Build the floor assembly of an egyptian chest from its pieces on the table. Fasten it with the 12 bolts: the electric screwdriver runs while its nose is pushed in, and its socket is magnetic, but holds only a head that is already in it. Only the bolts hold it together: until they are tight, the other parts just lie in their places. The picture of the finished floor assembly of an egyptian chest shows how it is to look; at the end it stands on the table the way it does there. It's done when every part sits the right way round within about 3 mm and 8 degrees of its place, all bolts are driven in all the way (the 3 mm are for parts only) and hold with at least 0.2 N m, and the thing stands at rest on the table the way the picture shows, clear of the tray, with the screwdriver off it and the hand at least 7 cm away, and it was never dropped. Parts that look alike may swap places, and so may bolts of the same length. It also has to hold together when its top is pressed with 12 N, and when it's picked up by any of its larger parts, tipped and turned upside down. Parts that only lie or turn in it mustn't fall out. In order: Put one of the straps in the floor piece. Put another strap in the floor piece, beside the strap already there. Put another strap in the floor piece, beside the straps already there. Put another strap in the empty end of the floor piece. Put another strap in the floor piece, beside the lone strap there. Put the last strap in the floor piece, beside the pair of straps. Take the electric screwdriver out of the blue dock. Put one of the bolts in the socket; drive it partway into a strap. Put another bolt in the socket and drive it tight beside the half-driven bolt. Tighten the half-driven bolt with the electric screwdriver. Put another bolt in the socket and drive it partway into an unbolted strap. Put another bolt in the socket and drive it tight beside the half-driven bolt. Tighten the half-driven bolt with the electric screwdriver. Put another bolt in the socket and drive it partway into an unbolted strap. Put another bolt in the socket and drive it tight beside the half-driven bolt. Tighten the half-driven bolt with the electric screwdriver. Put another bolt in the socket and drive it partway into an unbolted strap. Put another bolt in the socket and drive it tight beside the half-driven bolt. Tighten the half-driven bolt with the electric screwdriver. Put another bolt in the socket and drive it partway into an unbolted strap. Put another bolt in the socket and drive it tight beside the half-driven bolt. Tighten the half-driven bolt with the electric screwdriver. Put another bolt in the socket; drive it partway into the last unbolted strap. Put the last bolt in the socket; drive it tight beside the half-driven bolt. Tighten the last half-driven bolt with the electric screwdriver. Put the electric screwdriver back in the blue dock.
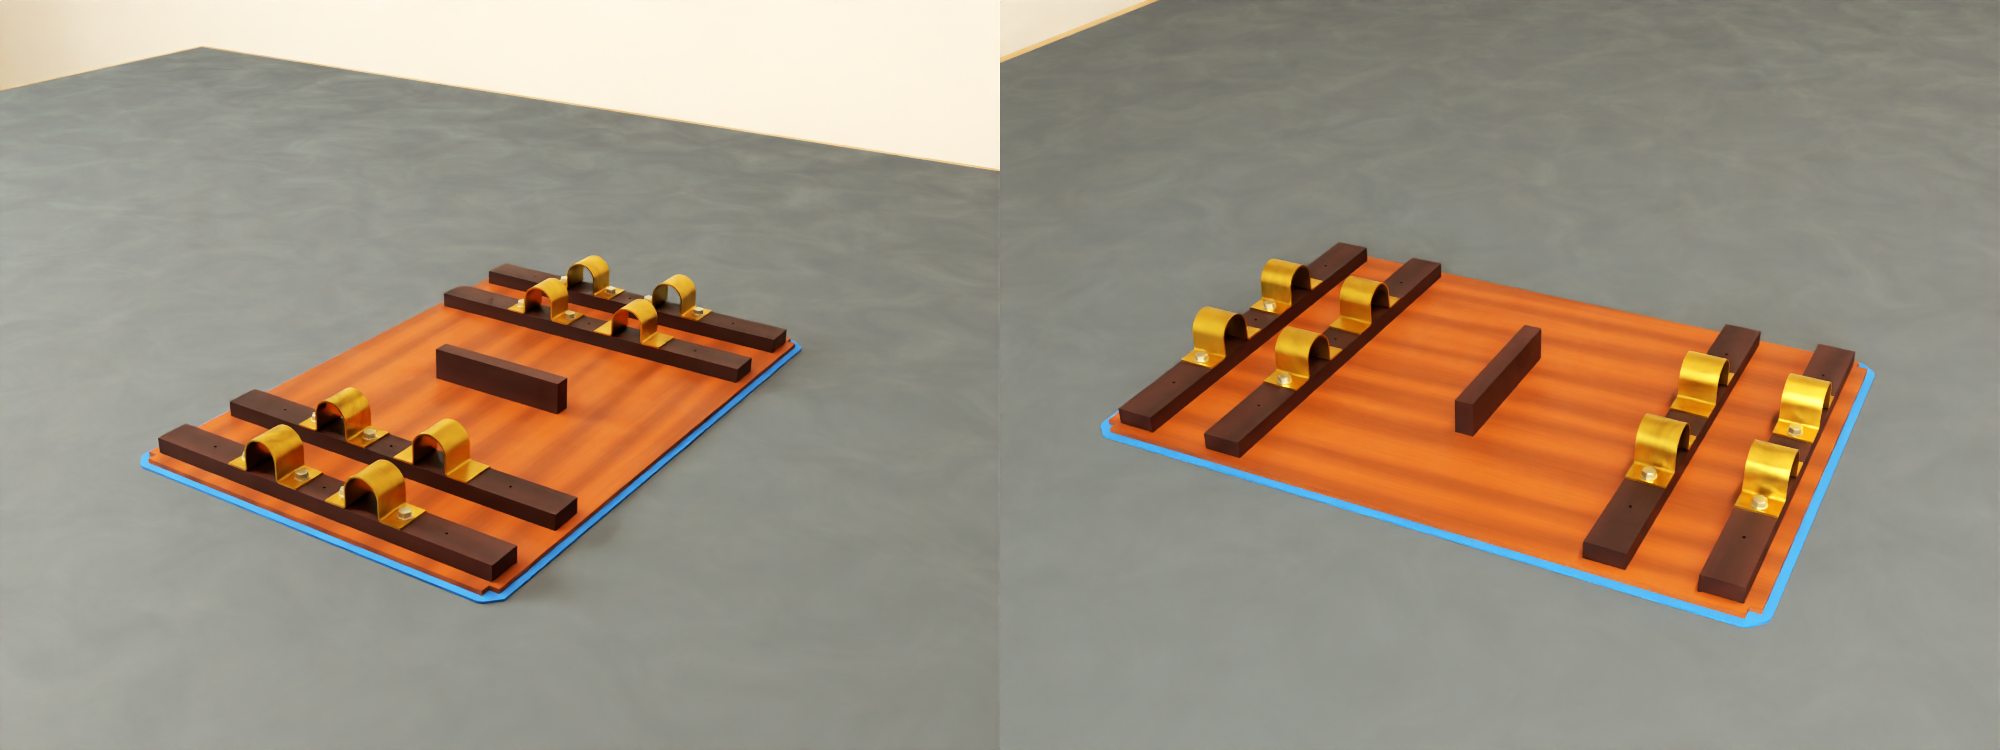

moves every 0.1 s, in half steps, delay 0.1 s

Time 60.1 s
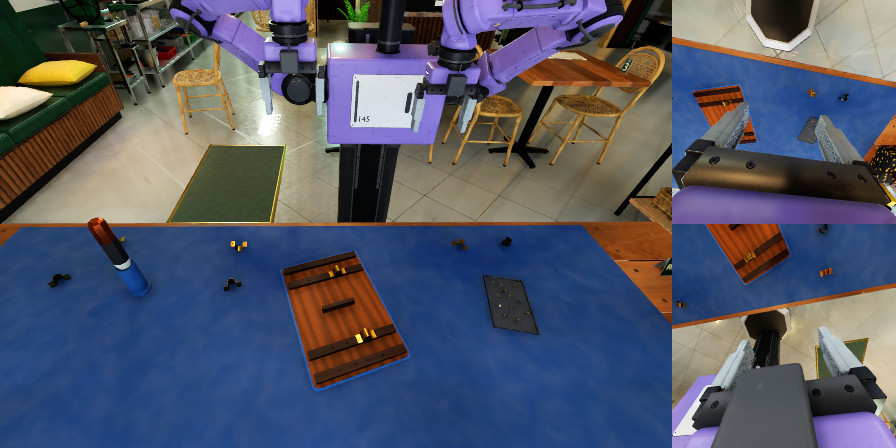C543 R479569410501600499400501497094e419532466 L557579412500600501600500502094e635526446

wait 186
R500494500 L500494500
R500482500e500482500 L500482500e500482500
R500464500e500462500 L500464500e500462500
R500446500e499444499 L500446500e501442499
R501434501e499432499 L501434501e501432499
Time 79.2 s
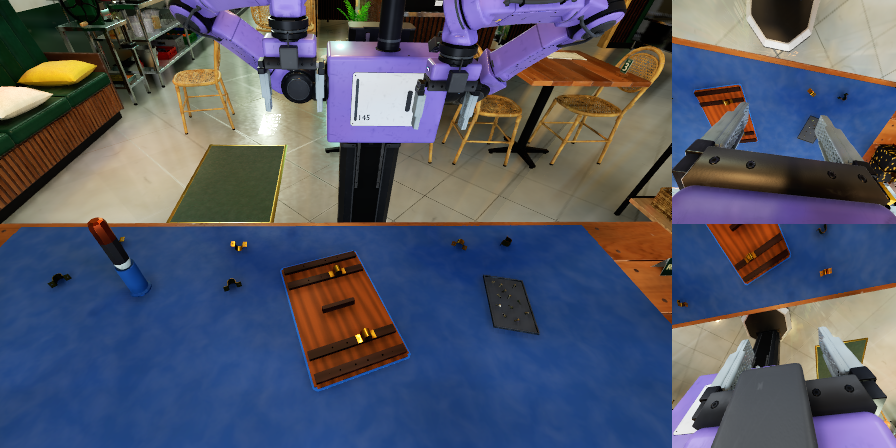C543 R478566410501600499400501497094e419527466 L557575412500600501600500502094e635521446

R501426501e499426499 L501426501e501424499
R500424500e497422500 L500424500e501422499
R500428500e496424499 L500428500e503422494
R500438500e493430496 L500440500e503430492
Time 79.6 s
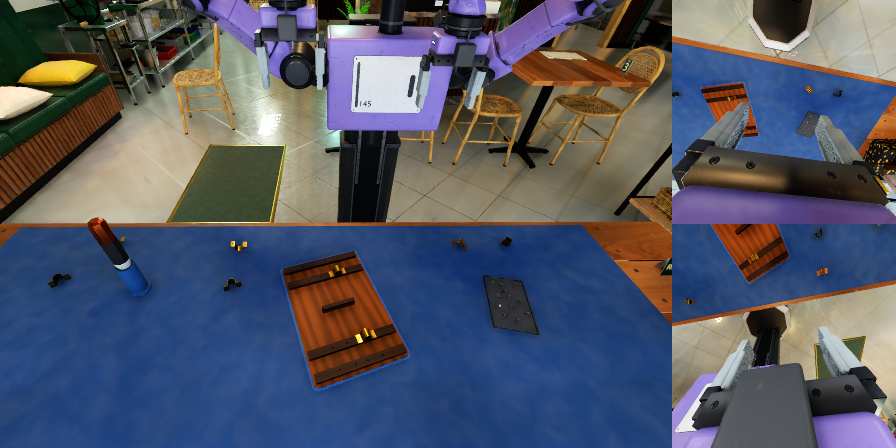C543 R479553410501600499400501497094e420515467 L557562412500600501600500502094e634510447

R500454500e490444496 L500454500e504442490
R500474500 L500474500e504460490
hold
hold
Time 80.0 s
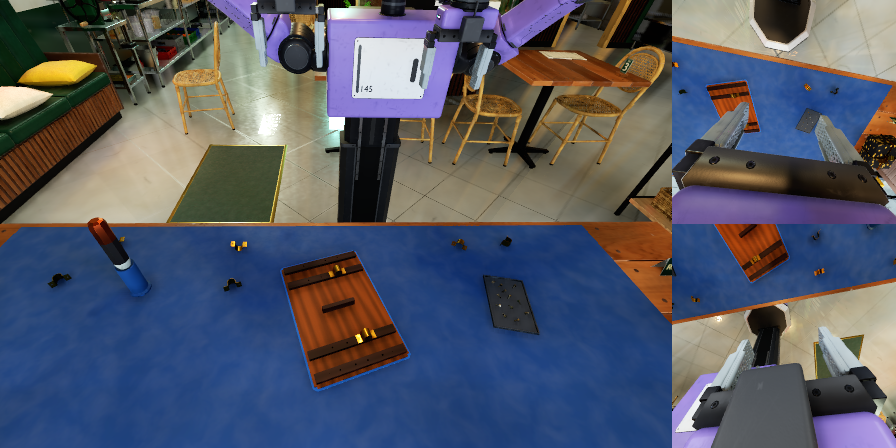C543 R479546410501600499400501497094e419508466 L557555412500600501600500502094e635502446

hold
hold
hold
hold
hold
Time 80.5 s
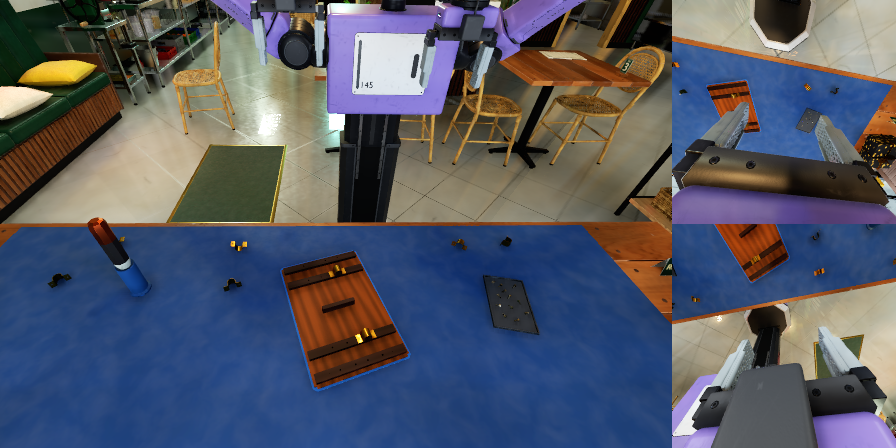C543 R479546410501600499400501497094e419508466 L557555412500600501600500502094e635502446

B500500499
R496500501 L497500500 B500500494
R490500507500502500500e490512501 L490500499500502500500 B500500485
R480500514500506500500e482524504 L480500497500506500500 B500500475
R473500518500508500500 L472498497500510500500 B500500467
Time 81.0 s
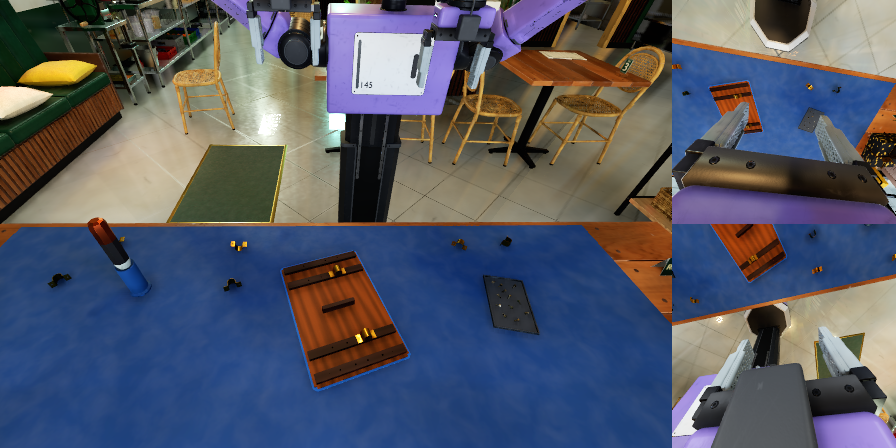C543 R474546414501600499400501502094e416509471 L553555411500600501600500497094e632502441

R467500521500510500500 L468500495500510500500 B500500459
R470500524500510500500 L469498497500510500500 B500500451
R474498525500510500500 L470500498500510500500 B500500443
R479498524500510500500 L472498500500510500500 B500500437
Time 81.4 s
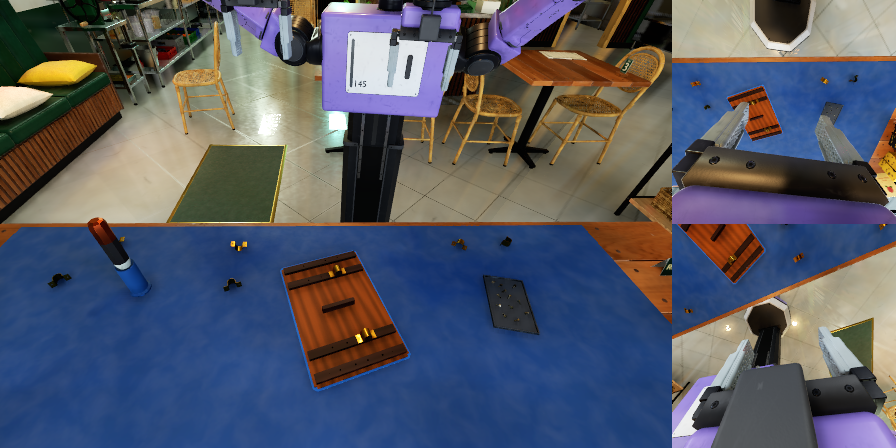C543 R458546427501600499402501521094e409515491 L535555409501600501597500477094e618501427

R479500524500508500500 L473500501500508500500 B500500432
R483500522500508500500 L476500504500506500500 B500500427
R484500521 L479500504500506500500 B500500422
R489500520501506501500 L483500506499506501500 B500500419
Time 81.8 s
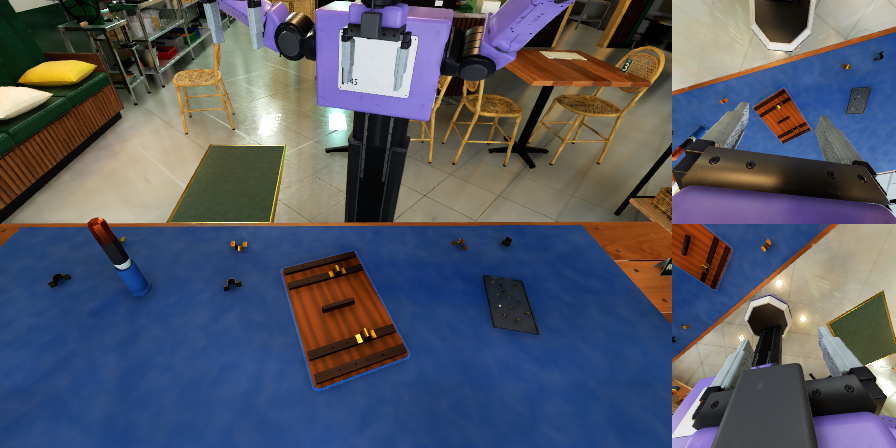C543 R444546446501600499410501543094e407520512 L515555412501600501590500457094e602501415

R493500518 L486500506499506501500 B500500417
R497500514501504501500 L490500504 B500500415
R499498510 L493498504500502500500 B500500414
R499498507500502500500 L496498504500502500500 B500500415
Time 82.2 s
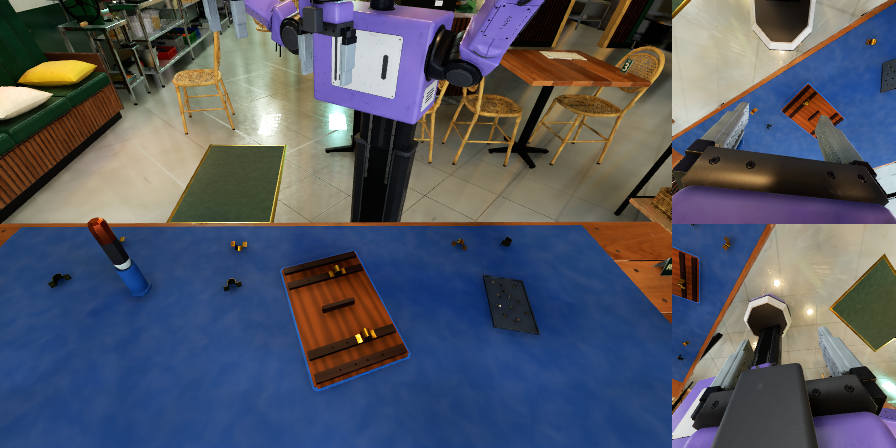C543 R432546477500600499427501568094e416524552 L489555422501600500573500431094e571501399

R500498503 L499498501 B500500417
R501500499 L503500500500500500500 B500500420
R501500493500498500500 L507500496500498500500 B500500423
R502500487 L510500493500496500500 B500500428
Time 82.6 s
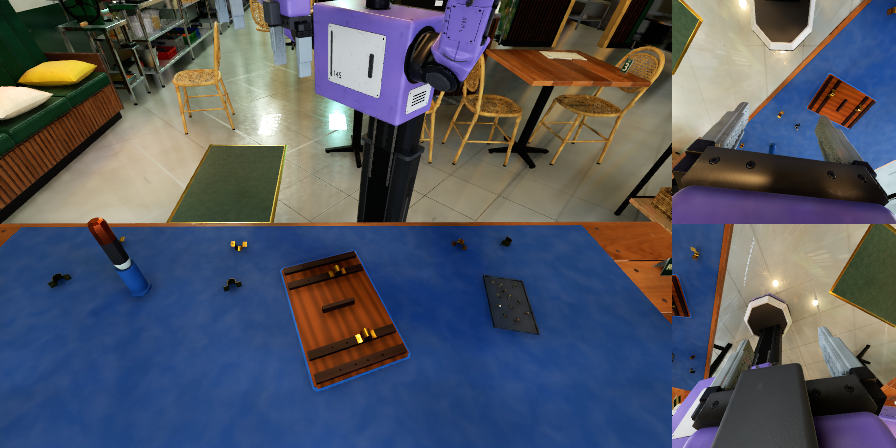C543 R429546502500600499445501583094e431524578 L472555436501600500554500416094e546501394

R502498484500496500500 L510500490500496500500 B500500433
R500500480500494500500e503480489 L510500487500496500500 B500500439
R499500479500494500500 L513500485500494500500 B500500445
R497500475500494500500e504470484 L514500483500492500500 B500500453
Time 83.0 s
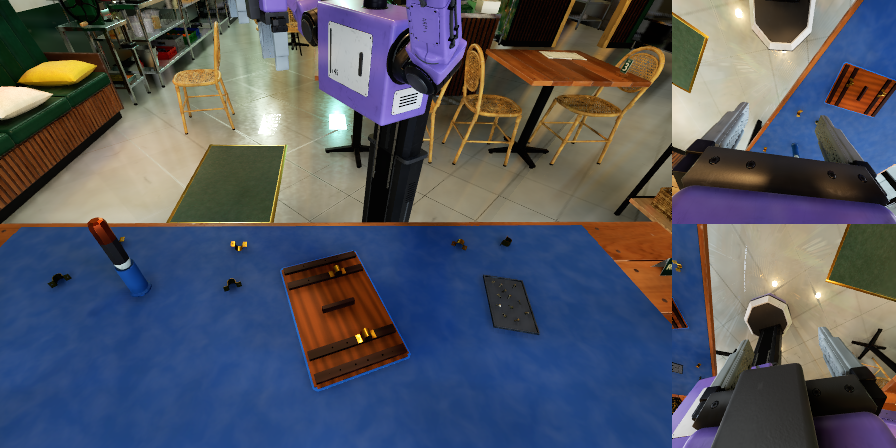C543 R431546519500600499458501591094e447521594 L463555446501600500540499408094e528501393

R497498472500492500500 L516500479500492500500 B500500461
R495498469500492500500e504464479 L516500476500492500500 B500500469
R493500465500490500500 L517500475500492500500 B500500478
R492500463500490500500e506460475 L517500475500490500500 B500500487
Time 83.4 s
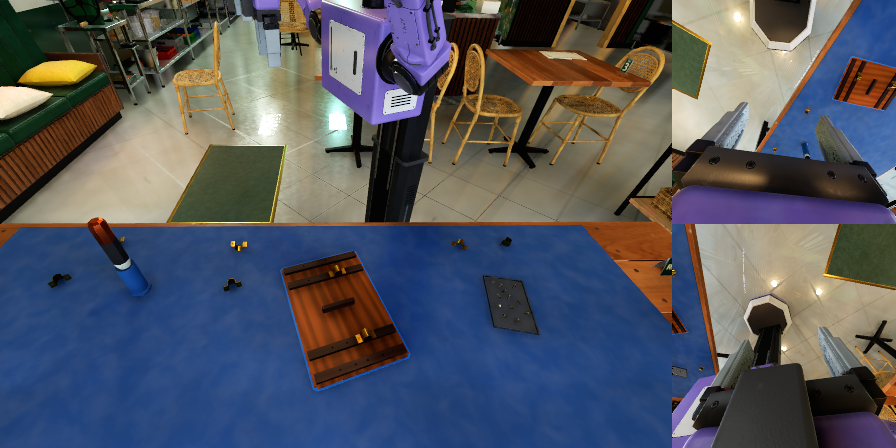C543 R432546524500600499463501593094e456516599 L460555450501600500536499407094e521502391

R493500462500490500500 L519500473500490500500 B501500495
R493498465499492501500 L517500475500490500500 B508500499
R496500470500492500500e500474477 L514500477500492500500 B520500501
R492502477 L504500484 B533500501
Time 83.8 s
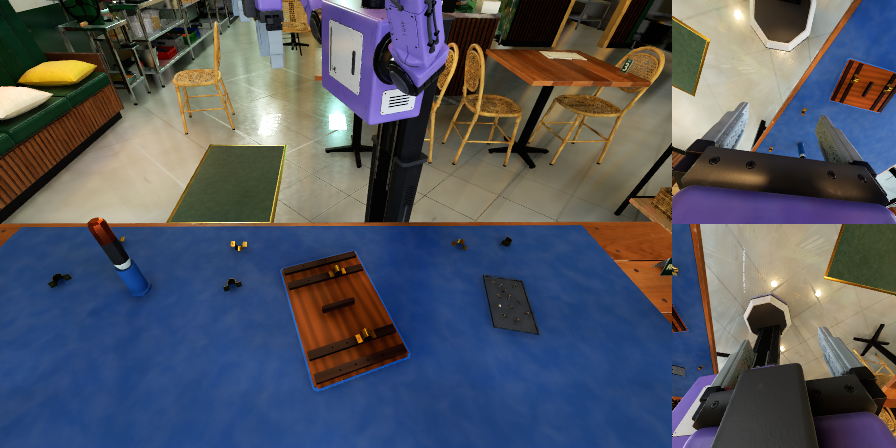C543 R429545518499600499459501591094e454510594 L461554446500600500540500409094e521502387

Re510482490 L494504489 B544500501
B553500500
B560500500
B564500500
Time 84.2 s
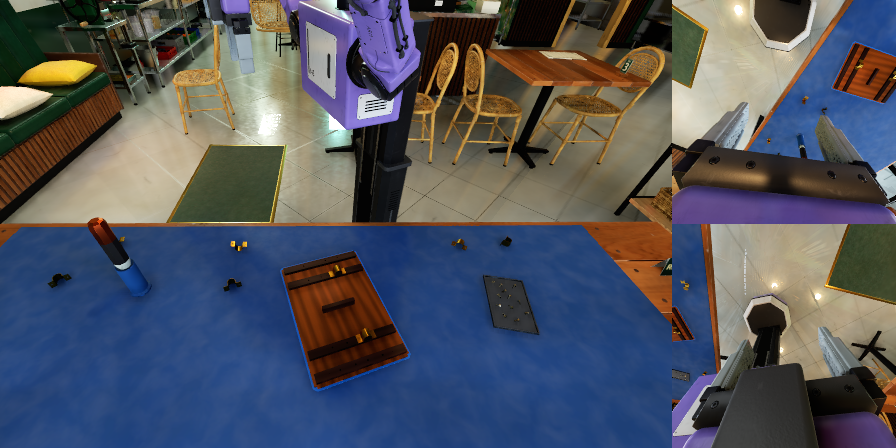C543 R408546507500600499458501591094e436508584 L441555435501600500541499409094e503503377

B566500500
R499500499 B565500500
L499500499 B562500500
B556500500
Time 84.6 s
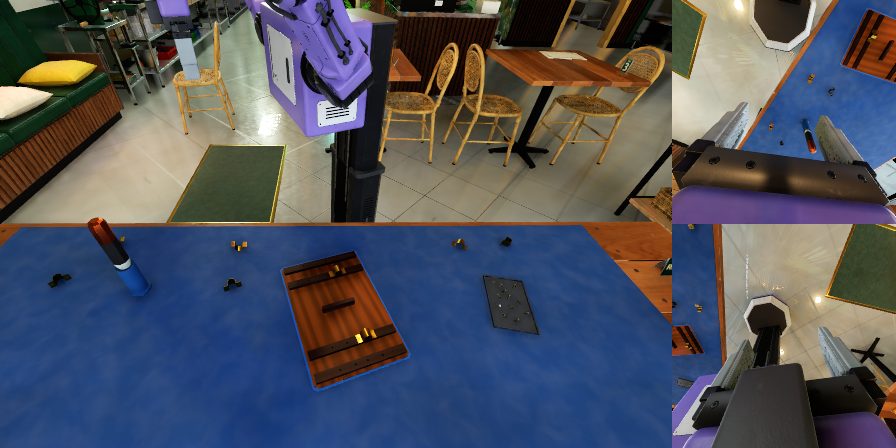C543 R383546495500600499458501591094e411508572 L416555423501600500541499409094e478503366

B548500500
B537500500
B525500500
B513500500
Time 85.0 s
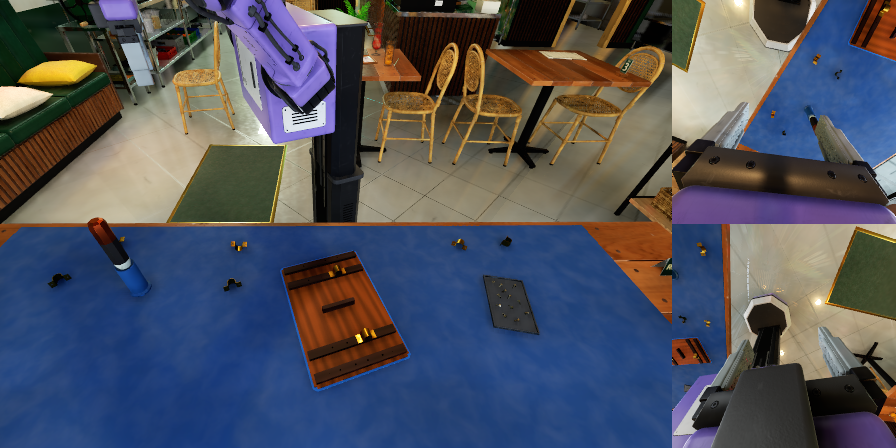C543 R367546488501600499458501591094e396508565 L400555416501600500541499409094e463503359

B504500503
R507498496499498501500 L510498499500498500500 B500500511
R503498483499494501500 L514498489500494500500 B499500523
R496500467500492500500 L517500478500490500500 B499500535
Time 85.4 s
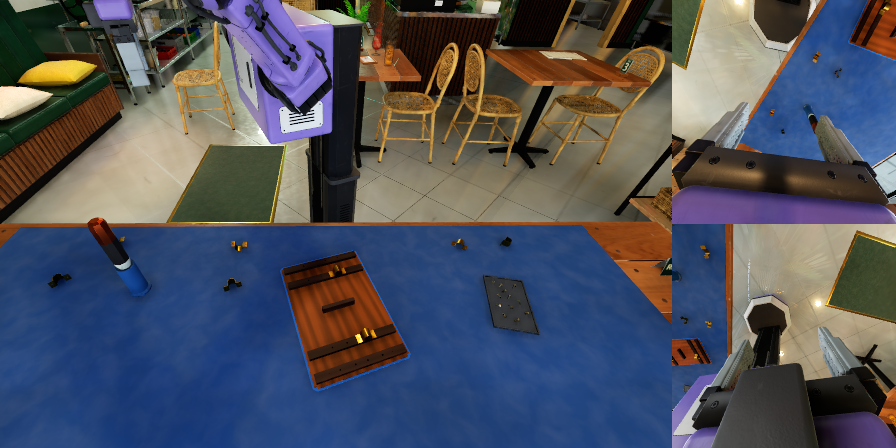C543 R367546484500600499454501589094e392507562 L403555414501600500545499411094e466503358

R493500453500488500500 L520502469500488500500 B500500545
R498500452500488500500 L524500468500488500500 B500500554
R502498456500488500500 L527500473500490500500 B500500561
R505498462500490500500 L527498479500490500500 B500500568
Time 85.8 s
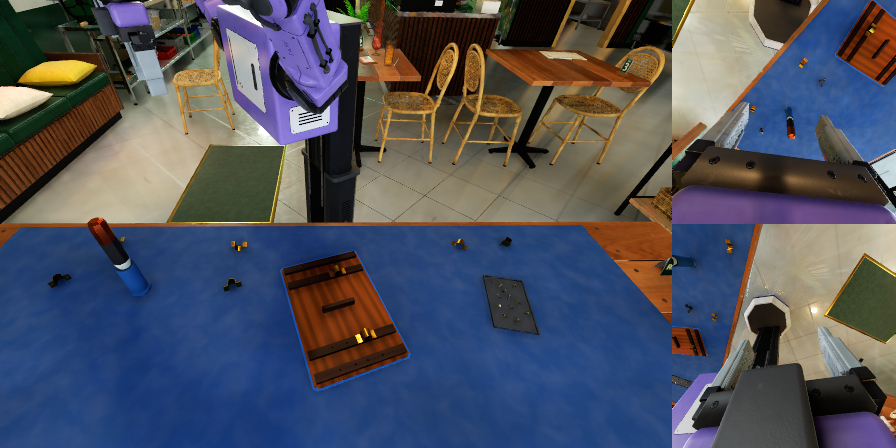C543 R367546460501600499436501577094e378504542 L417555399501600500564499423094e489504356

R506498469499492501500 L526498486500492500500 B500500574
R504500470499492501500 L521500487500492500500 B500500579
R506500475499494501500 L518500487500494500500 B500500581
R507500482500494500500 L516500493500494500500 B500500582
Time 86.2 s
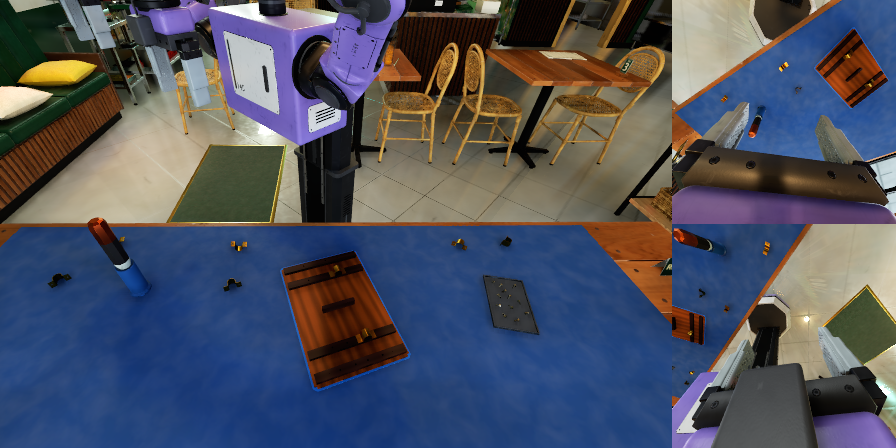C543 R373546432500600499417501556094e365502514 L438555387501600501582500443094e519506362

R507500490 L510500496 B500500581
B500500580
R500500503 L500500503 B500500576
R494500508500502500500 L494498503500502500500 B500500571
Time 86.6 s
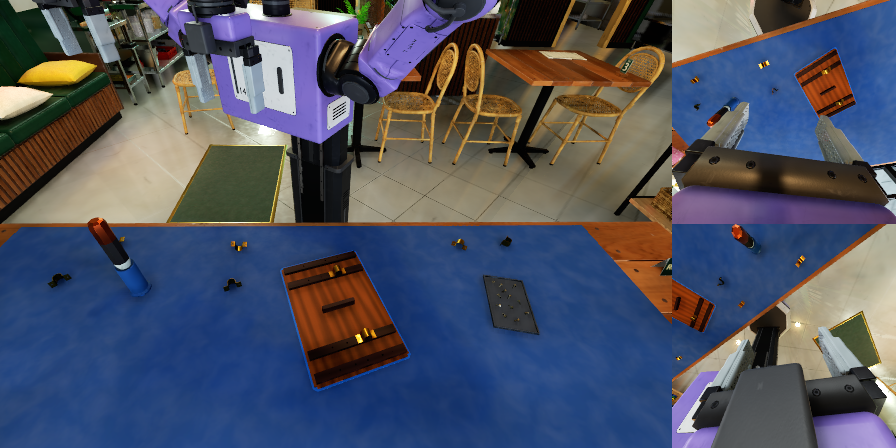C543 R387546409501600499406501534094e358501487 L460555381501600501594500465094e544506376

R490500513500504500500 L487498504500504500500 B500500564
R486500517500506500500e489512517 L480500503500506500500 B500500556
R481500521500508500500 L475500503500508500500 B500500547
R477500525500508500500 L472500503500508500500 B500500538
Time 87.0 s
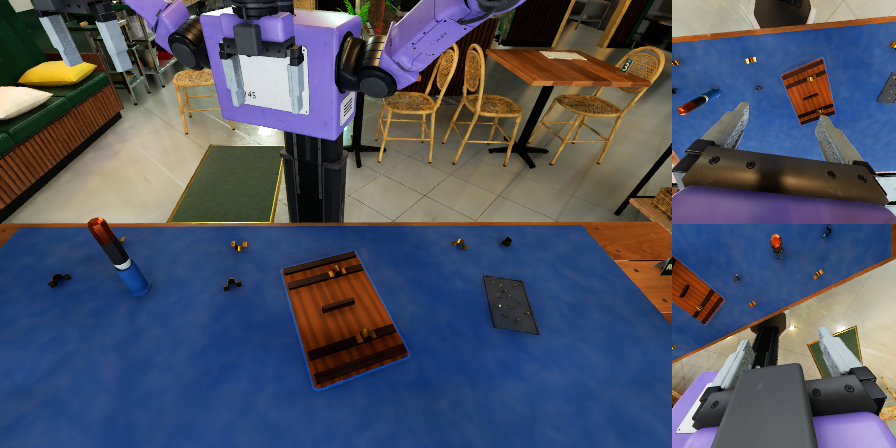C543 R396546397501600499402501521094e356503470 L473555380500600501598500478094e557506388

R474500528500510500500 L467500501500510500500 B500500528
R471500531500510500500 L465500501500512500500 B500500517
R469500534500512500500 L462500501500512500500
R469500534500512500500 L463500503500512500500
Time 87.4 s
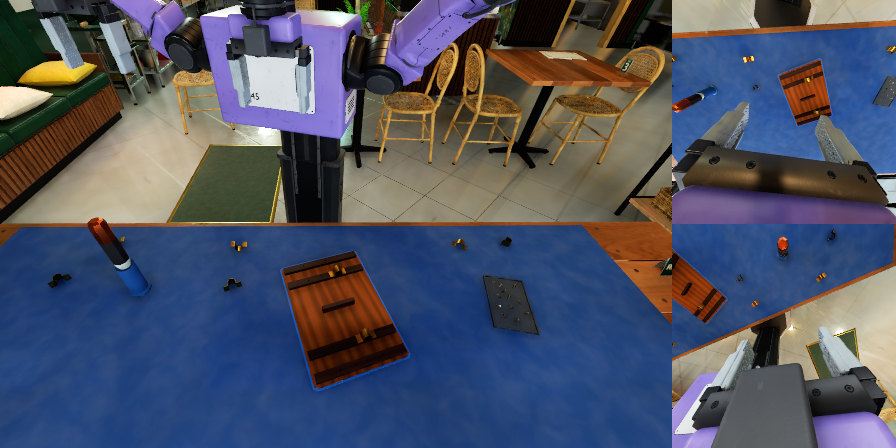C543 R396546398501600499402501521094e353505469 L473555380501600501597500478094e556504391

R474500528500510500500 L467500501500510500500
R483500520 L479500501
R493498510501504501500 L489500500
hold
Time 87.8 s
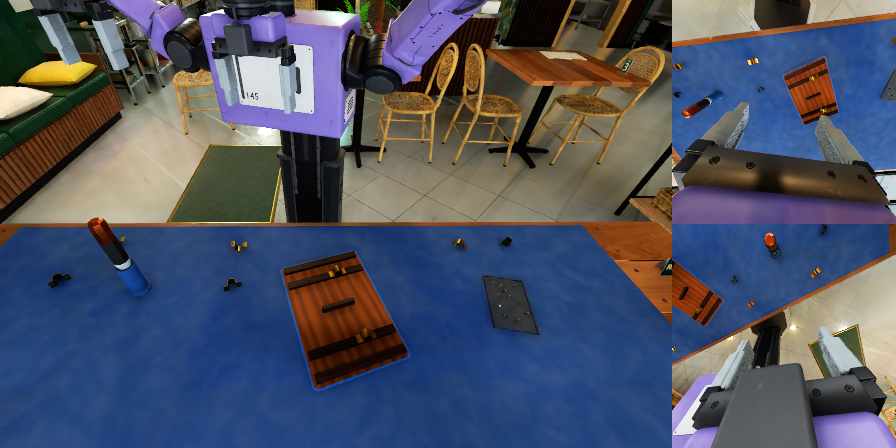C543 R392546402501600499403501526094e351508473 L468555380501600501596499473094e552503390

hold
R501500499500500500500
hold
hold
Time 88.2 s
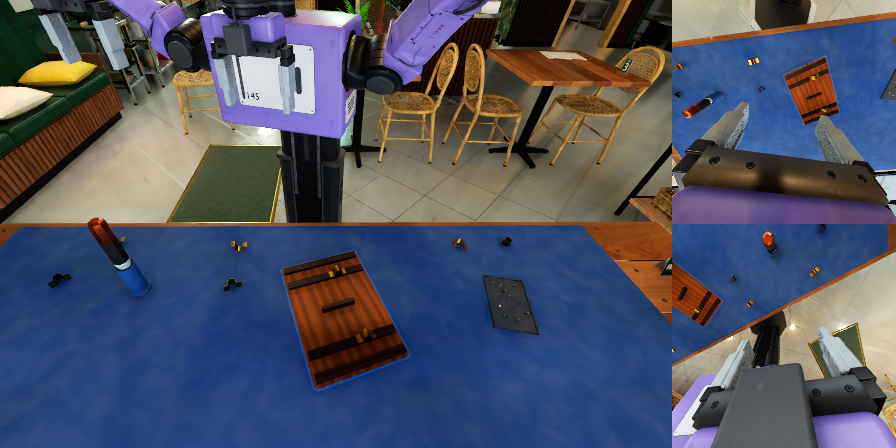C543 R392546402501600499404501526094e352507473 L468555380501600501596500473094e552503390

hold
hold
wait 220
Le498484516
Le497474525
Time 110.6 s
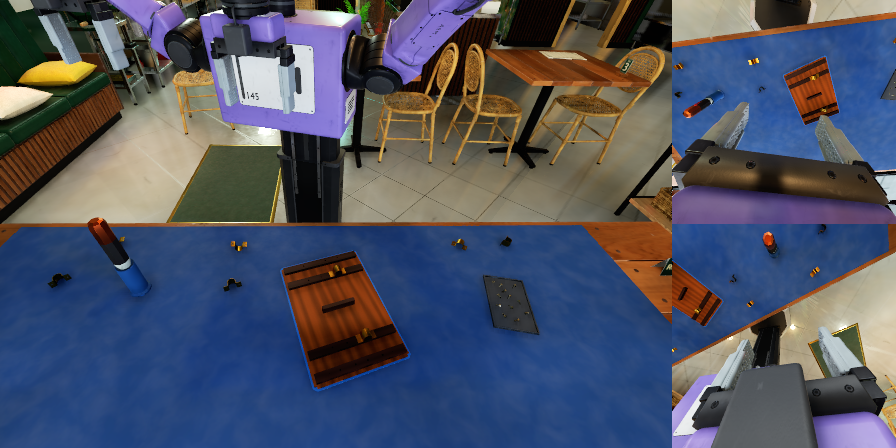C543 R392546402501600499403501526094e352507473 L468555380501600501596500473094e552502390

R494512500500504500460e492512497 L499504493496500504460
R484532498500510500460e475534491 L493512479489498514460e517496514
R472560497500518500460e458564488 L488522459480496525460
R460588494500526500474e446588488 L484530438474492537482
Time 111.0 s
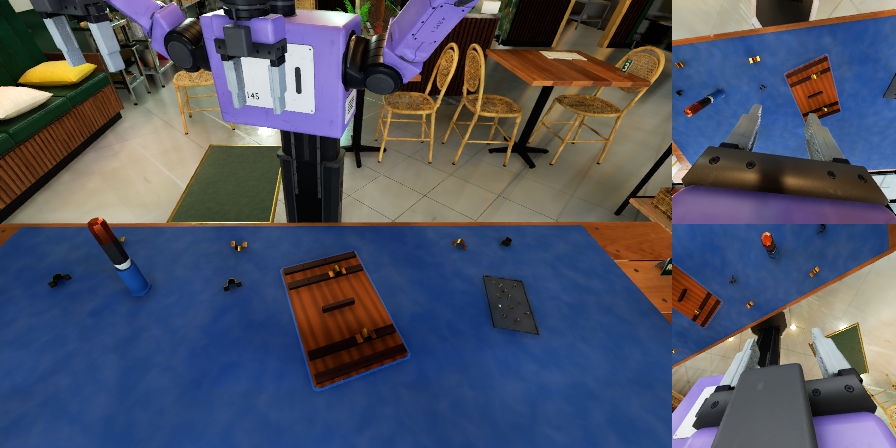C543 R391549402500600499404501529053e348512472 L467556378496600497596503474040e554501393

R452606494500532500500e446602491 L484534429473490544500
R449614491500536500500 L485532428477486548500
R448616492500536500500 L486532432481484552500
R446616494500536500500 L489530432487482555500
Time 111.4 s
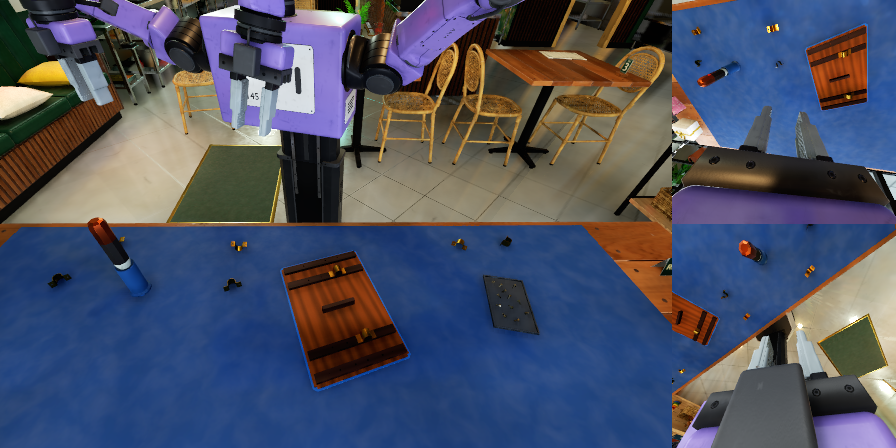C543 R382566400501600499412501547036e340528471 L464561367473595482595523478036e564509392

R446616494500536500500 L494532433492482558500
R446616494499536501500 L495532435498480561500
R448616492499536501500 L496532436504478561500
R448614492499536501500 L499530439508478562500
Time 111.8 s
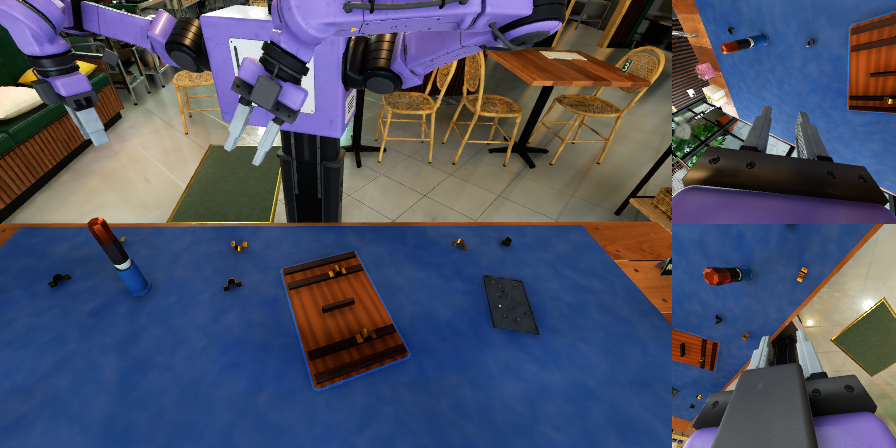C543 R373586399501600499424501564036e337539475 L463567355446580474584553486036e576524392

R448614492500536500500 L502528445509478561500
R446616491500536500500 L506528449509478561500
R445618492499536501500 L509530452509480558500
R443620494499534501500 L512532455509482555500
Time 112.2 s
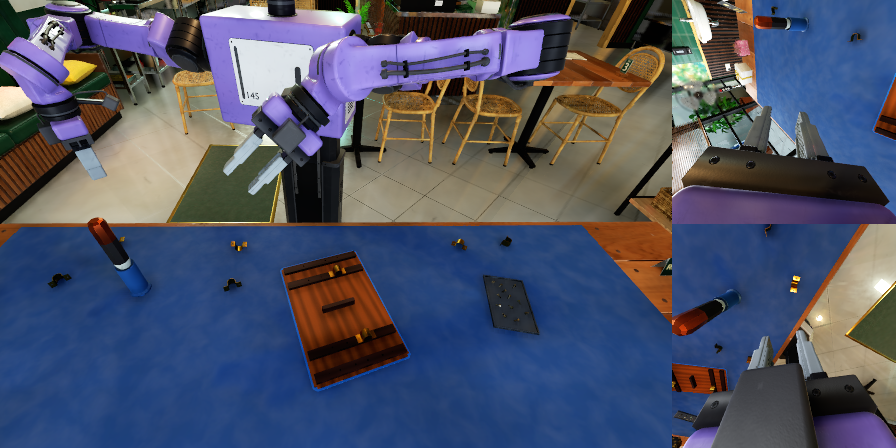C543 R365606398501600500439501579036e337545476 L463571346425558469561579499036e584537395

R443618494499534501500 L515532458508484554500
R443618494499536501500 L517534463507486550500
R448614495499534501500e497506475 L519536470505492545500e513530513
R458608497499528501500 L523538472504494541500e503500503
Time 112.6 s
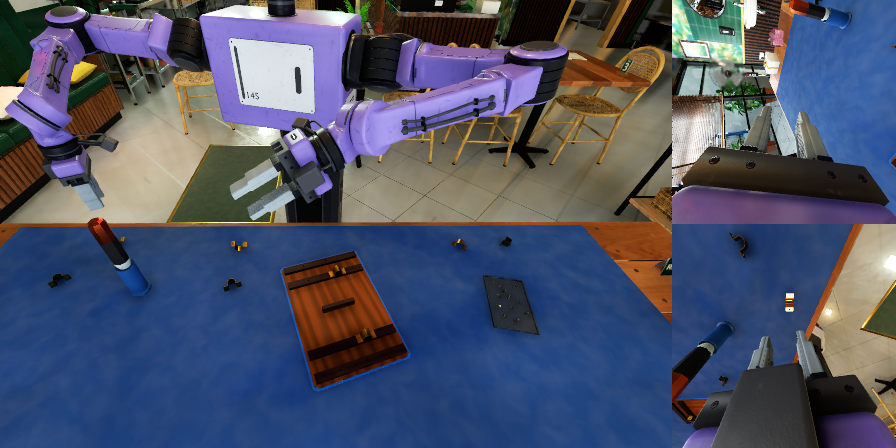C543 R355627397500600500457500590036e336546474 L465577339413534464534594508036e588545398

R470596498499520501500e499502465 L527540473502498540500
R482580498499512501500 L530542479501500535500e492490491
R492564500e500512475 L528546489498506533500
R497542500 L527544493497510528500
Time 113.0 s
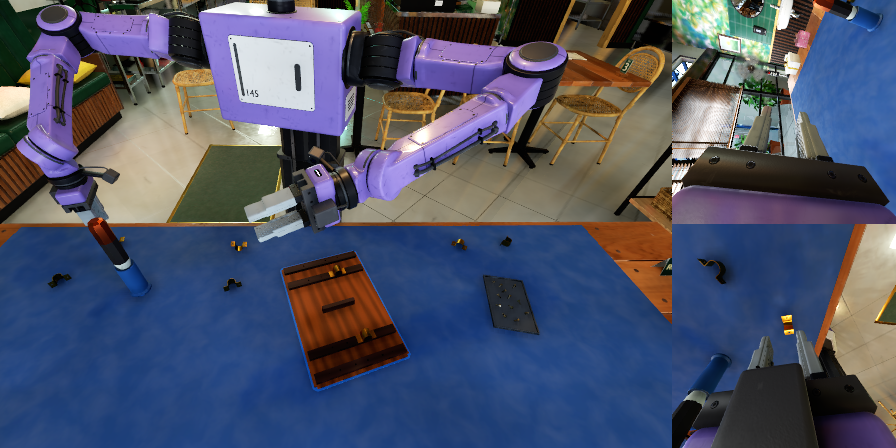C543 R350643397500600500468500595036e336547468 L470584335408514463512599510036e587544397

R499526501 L527546499497514525500
R501514501 L530550504496520521500
R500506500 L531552512493524518500
L534556514493530515500
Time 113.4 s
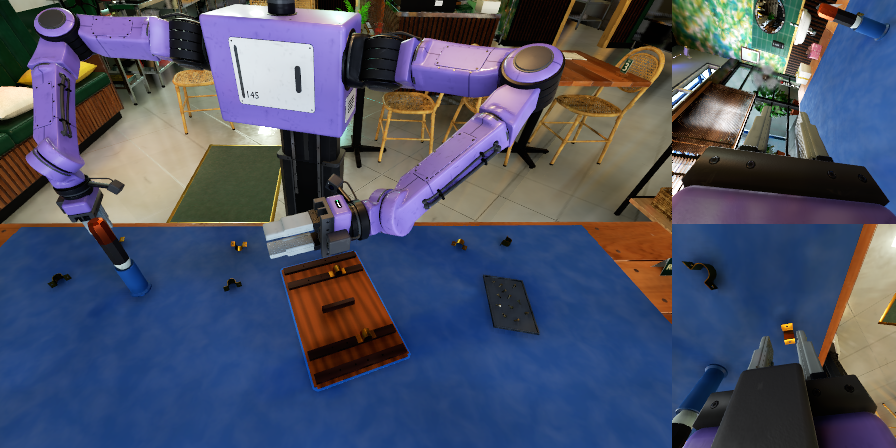C543 R350648397499600499468500595036e336547466 L475592335404500471498600507036e584545392

L537558520493534510500
L537558526491540506500
L541560533493544501500
L544564539492548497500
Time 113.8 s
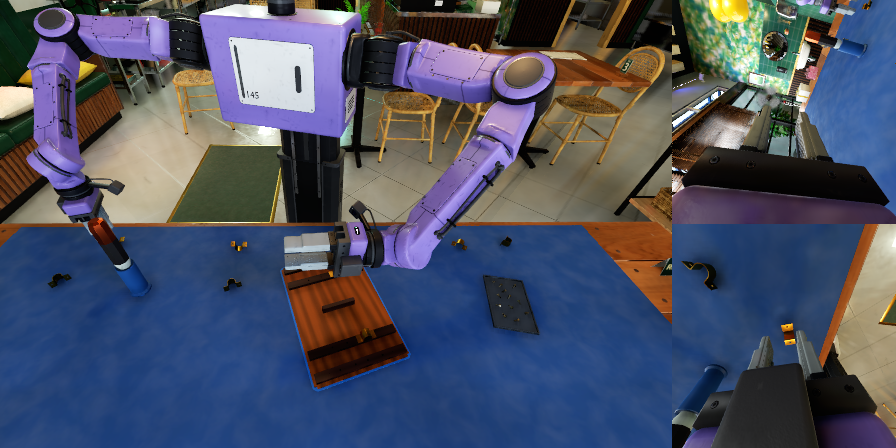C543 R350648397499600499468501595036e336547466 L480601338401493491493600503036e579548386

L548564540492550494500
L546560539493550493500
L542550534494546491500
L532538527497538491500
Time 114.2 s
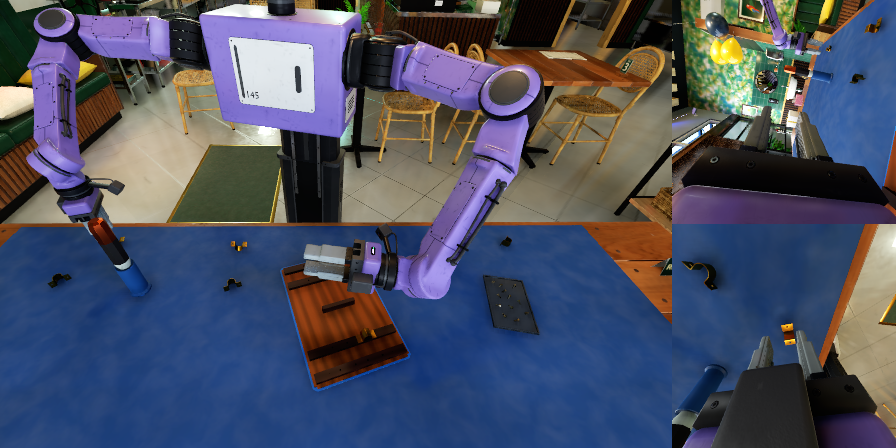C543 R350648397499600499468501595036e336547466 L488612345402496520496600501036e573551381

L521524519497526494500
L510512510
L504504504
hold
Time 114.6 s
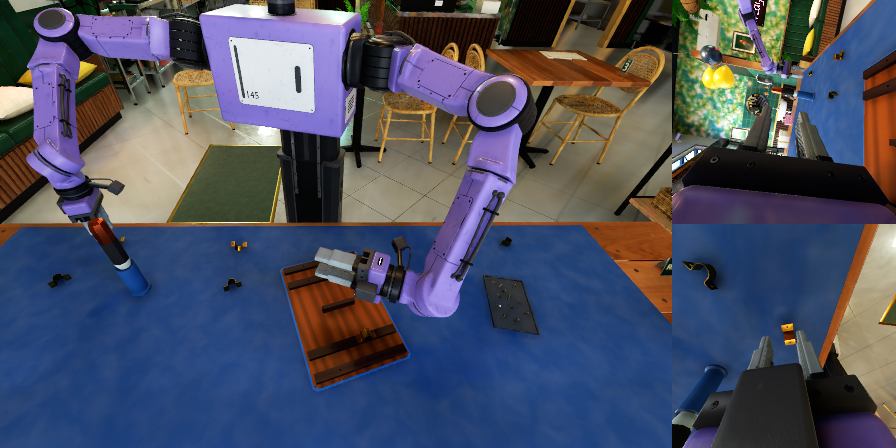C543 R350648397499600499468501595036e336547466 L492616349406500534500600500036e570553379

hold
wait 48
R503510506
R506524509
R507534513
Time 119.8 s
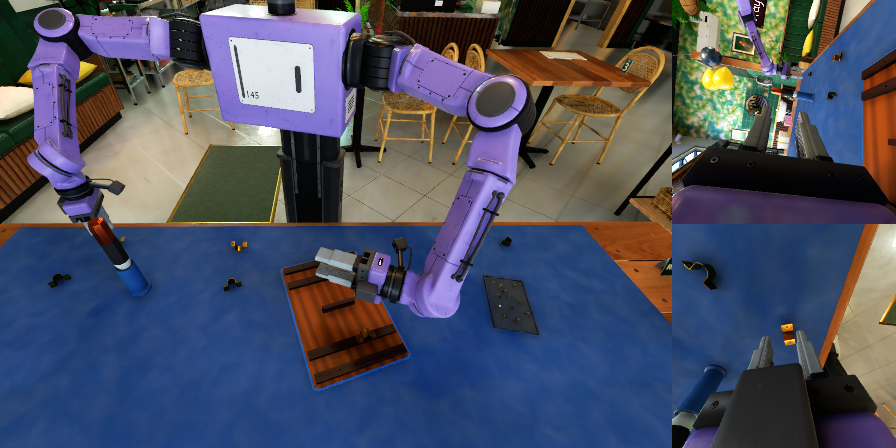C543 R350649398499600499468500595036e336547466 L492616349406500534500600500036e570553379

R506536511
R504534507
R501530504
R501522501
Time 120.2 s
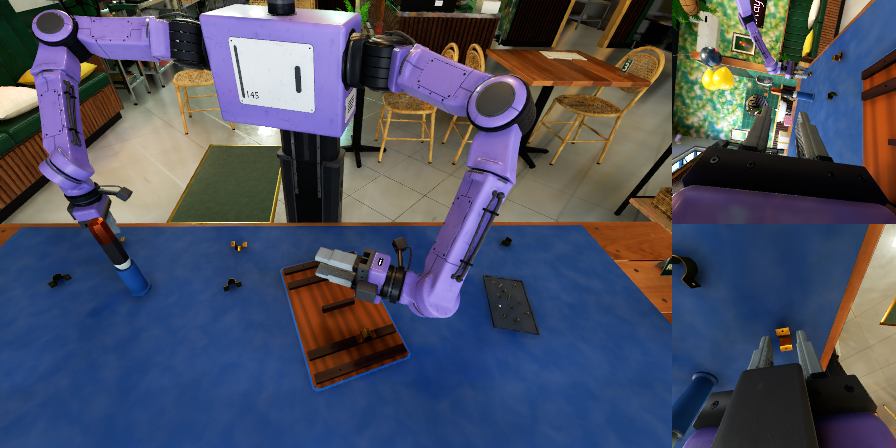C543 R351655399499600499468500595036e337548463 L492616349406500534500600500036e570553379

hold
hold
hold
R500500500500500500464
hold
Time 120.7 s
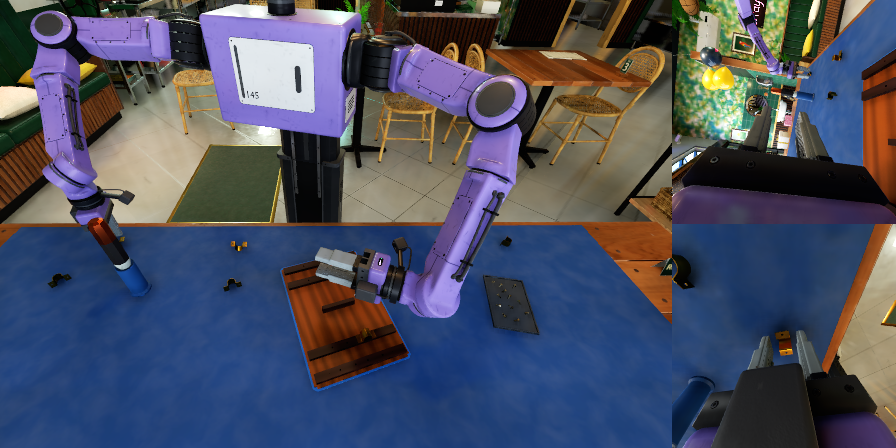C543 R351657399499600499468500595036e337548462 L492616349406500534500600500036e570553379

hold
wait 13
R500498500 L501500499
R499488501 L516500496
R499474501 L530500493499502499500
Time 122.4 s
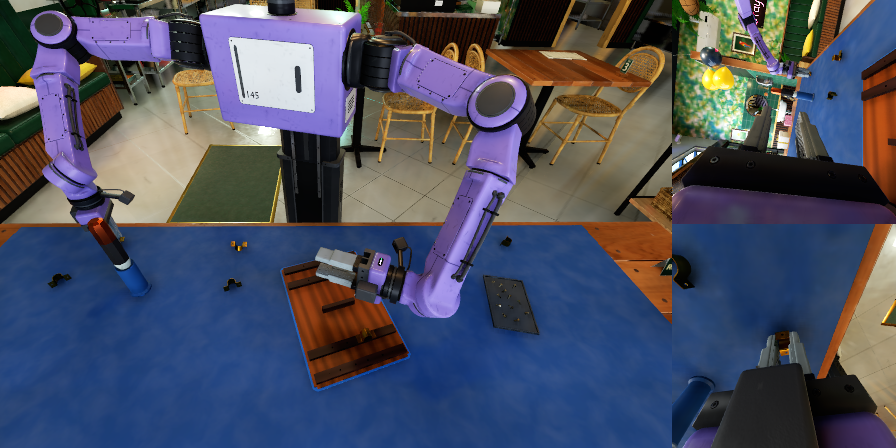C543 R351657399499600499468500595017e337548462 L492616348406500534500600500036e570553379

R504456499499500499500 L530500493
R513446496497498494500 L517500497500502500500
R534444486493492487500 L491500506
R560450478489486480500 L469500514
